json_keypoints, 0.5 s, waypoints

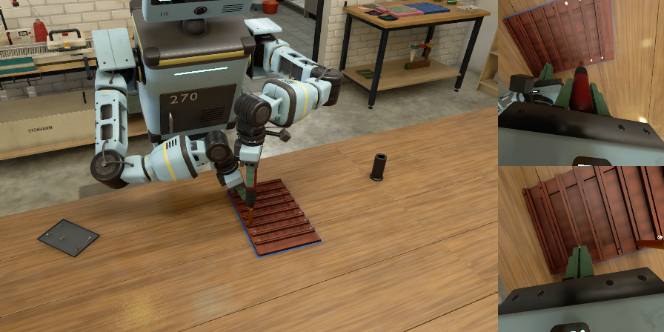R 417 49 804, 3 38 -92, 99 -14 -2, 2. L 522 30 946, 0 0 -100, 87 -49 0, 30. Base. Camera 1350 -306 1604, -76 30 -57, 36 93 1
{"right": {"points": [412.9, 3.1, 915.0, 405.9, 50.5, 804.5, 427.3, 47.5, 803.9]}, "left": {"points": [522.6, 30.4, 1065.9, 544.0, 17.5, 945.9, 500.2, 42.4, 945.9]}, "base": [0.0, 0.0, 0.000]}

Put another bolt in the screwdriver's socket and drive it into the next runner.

{"right": {"points": [415.8, 14.9, 896.7, 409.0, 63.1, 786.6, 429.2, 61.5, 786.5]}, "left": {"points": [522.9, 30.3, 1061.3, 531.1, 24.8, 941.3, 513.5, 34.9, 941.4]}, "base": [-0.1, 0.1, 0.000]}
